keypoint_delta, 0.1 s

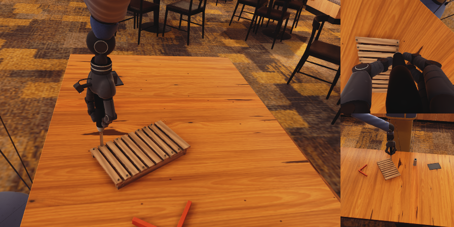R -168 557 711, -4 100 0, -63 -2 77, 15, tips 0 -20 175, 15 22 178, -15 14 175. Base. Camera 708, 6 58 81, 100 -10 0

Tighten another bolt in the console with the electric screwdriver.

R500496499489500514509501490t500520492i500482493m500492497 B500500500
